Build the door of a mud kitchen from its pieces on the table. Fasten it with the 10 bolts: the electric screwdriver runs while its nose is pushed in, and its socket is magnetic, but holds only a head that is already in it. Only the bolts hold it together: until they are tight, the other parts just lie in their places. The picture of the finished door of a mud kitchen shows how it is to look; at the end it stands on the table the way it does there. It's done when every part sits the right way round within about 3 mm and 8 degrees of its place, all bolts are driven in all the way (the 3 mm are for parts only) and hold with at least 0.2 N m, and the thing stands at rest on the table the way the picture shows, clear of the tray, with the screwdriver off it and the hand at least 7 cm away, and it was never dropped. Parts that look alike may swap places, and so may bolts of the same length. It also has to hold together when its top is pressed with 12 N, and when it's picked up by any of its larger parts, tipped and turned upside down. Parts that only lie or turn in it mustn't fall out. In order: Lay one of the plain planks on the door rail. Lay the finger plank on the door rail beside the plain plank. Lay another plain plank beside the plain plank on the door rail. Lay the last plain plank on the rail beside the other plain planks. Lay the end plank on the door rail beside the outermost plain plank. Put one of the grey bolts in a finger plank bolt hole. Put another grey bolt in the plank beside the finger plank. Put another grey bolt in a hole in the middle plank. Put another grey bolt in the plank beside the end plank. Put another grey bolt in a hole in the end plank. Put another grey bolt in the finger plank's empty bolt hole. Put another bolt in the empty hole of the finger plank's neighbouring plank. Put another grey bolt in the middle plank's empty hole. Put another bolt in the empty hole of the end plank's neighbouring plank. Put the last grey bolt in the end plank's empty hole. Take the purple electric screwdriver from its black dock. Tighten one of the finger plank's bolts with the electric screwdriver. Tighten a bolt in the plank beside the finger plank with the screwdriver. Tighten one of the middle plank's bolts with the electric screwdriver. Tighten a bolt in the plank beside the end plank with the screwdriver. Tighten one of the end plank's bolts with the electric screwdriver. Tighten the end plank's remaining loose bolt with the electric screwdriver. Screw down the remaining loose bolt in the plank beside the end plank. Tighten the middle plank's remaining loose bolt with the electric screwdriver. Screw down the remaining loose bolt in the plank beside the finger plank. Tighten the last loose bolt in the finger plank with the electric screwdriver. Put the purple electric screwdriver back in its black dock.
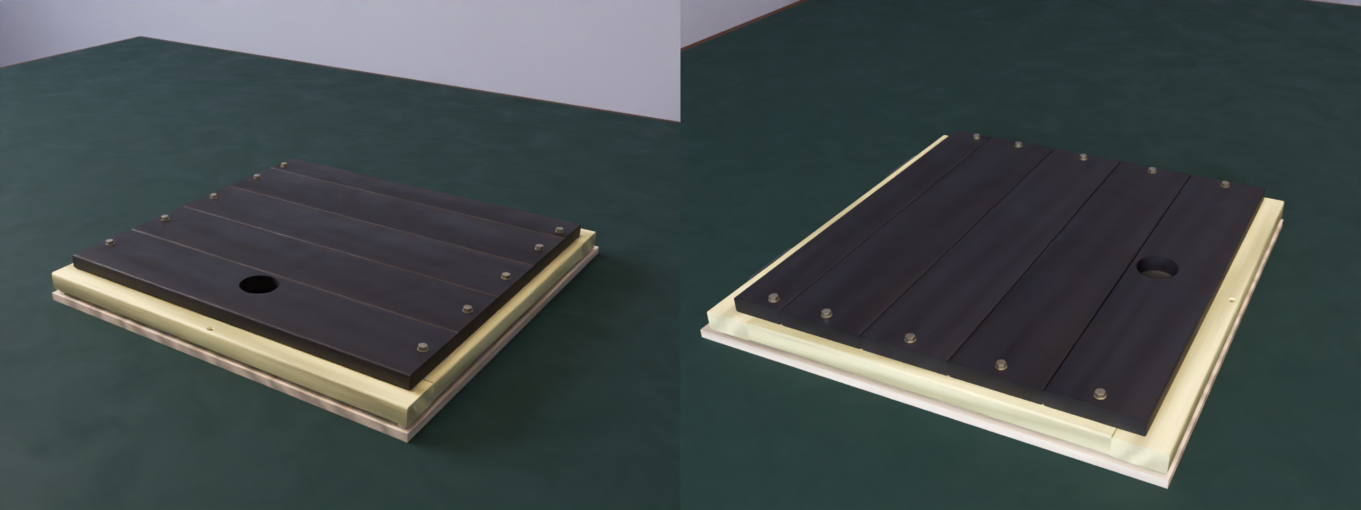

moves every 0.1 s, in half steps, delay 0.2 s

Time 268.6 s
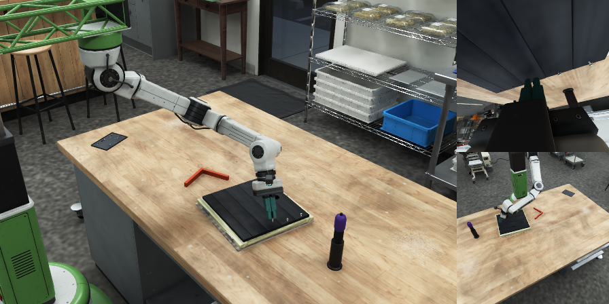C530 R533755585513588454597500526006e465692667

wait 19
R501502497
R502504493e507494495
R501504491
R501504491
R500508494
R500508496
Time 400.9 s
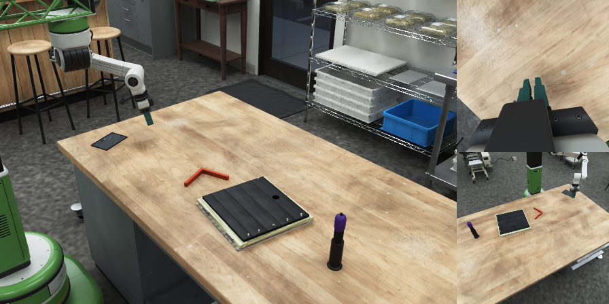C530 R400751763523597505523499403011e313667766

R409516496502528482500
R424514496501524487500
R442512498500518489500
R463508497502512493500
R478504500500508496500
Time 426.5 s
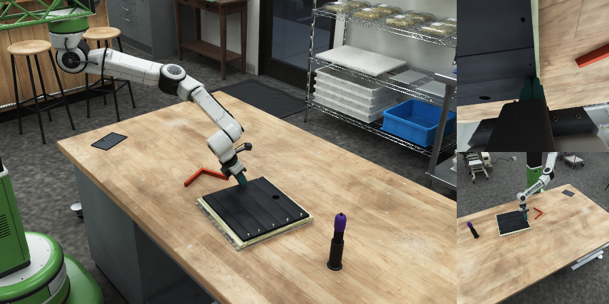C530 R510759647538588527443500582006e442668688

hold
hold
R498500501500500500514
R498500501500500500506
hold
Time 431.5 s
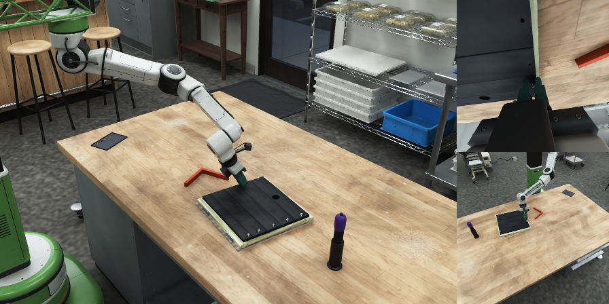C530 R510759647538588527443500582012e442668688

hold
hold
hold
hold
hold
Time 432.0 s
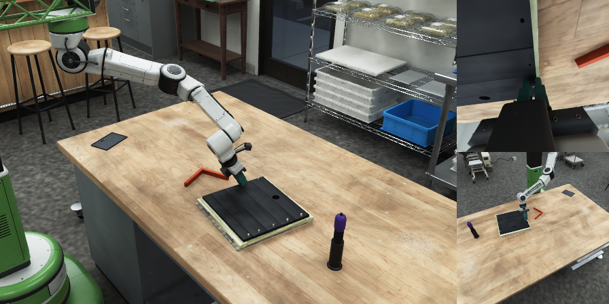C530 R510759647538588527443500582012e442668688

hold
hold
hold
hold
hold
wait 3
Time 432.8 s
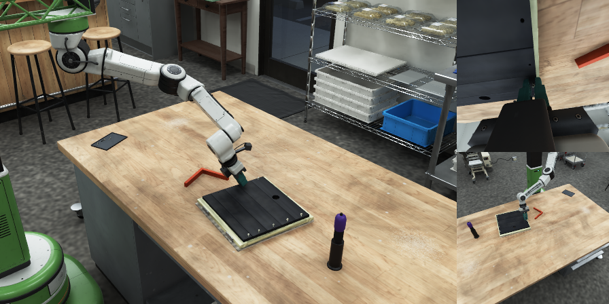C530 R510759647538588527443500582012e442668688

hold
hold
hold
hold
hold
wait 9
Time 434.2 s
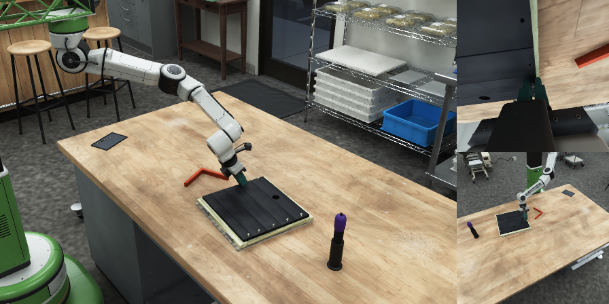C530 R510759647538588527443500582012e442668688

hold
hold
hold
hold
hold
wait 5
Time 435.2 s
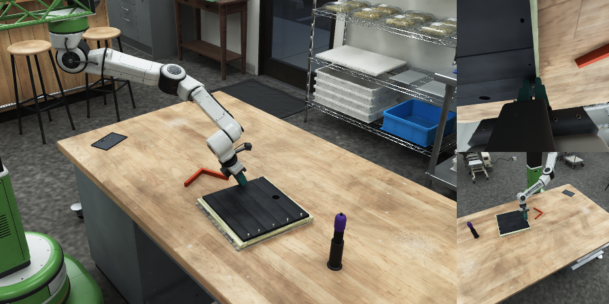C530 R510759647538588527443500582012e442668688

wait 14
R500496500
R498480505
R493460515497498503500
R479458546493496509500
R461474579489496515500e490476606
R452486595485494518500
R449494598484494521500
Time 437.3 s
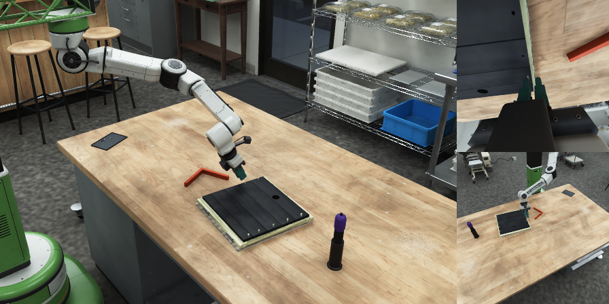C530 R508753651536590525442500581012e442664696

R447496599483494523500e461500613
R445496599483494523500
R445496599482492522500
R441496599482492522500e442504596
R438498596482494522500
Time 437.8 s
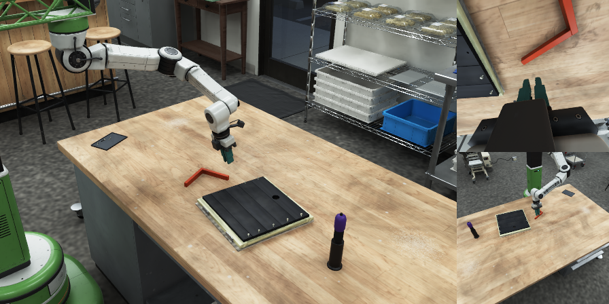C530 R493750679516598512437501578012e431662732

R437496590482494522500
R434496587481494522500e431510573
R430496586481494522500
R427498585481492522500
R425500579481492522500e426514553
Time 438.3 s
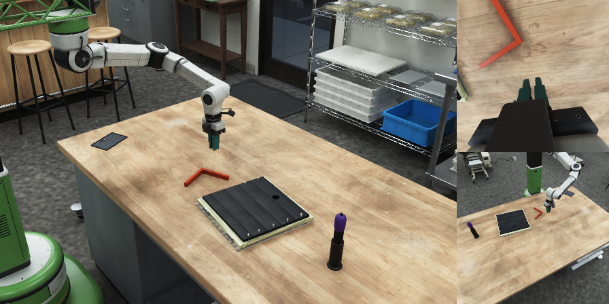C530 R479750701498600497433501574012e417664750

R419500575482494520500
R413498571484494519500
R407498565485494516500e415506542
R403498562486494514500
R400498557490494512500
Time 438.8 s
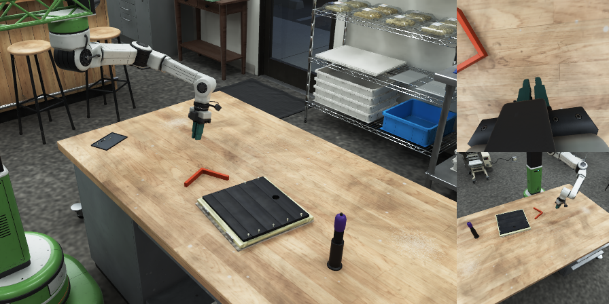C530 R455749724480596478428501569012e391668766

R399500550493494509500e407498532
R397500545494496507500
R396498541e402488524
R396500535499498503500
R393502527
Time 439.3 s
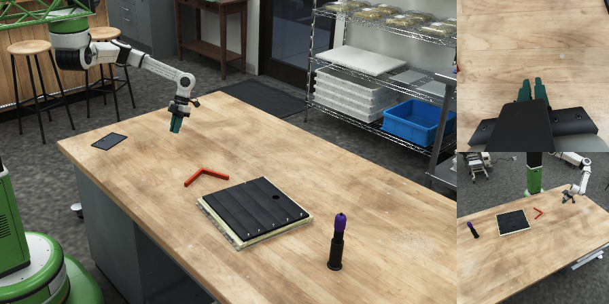C530 R428749738474592470425500566012e365667774

R389506522500498500500e395484505
R389506518500498500500
R388508514
R386508510
R388510508e401480480
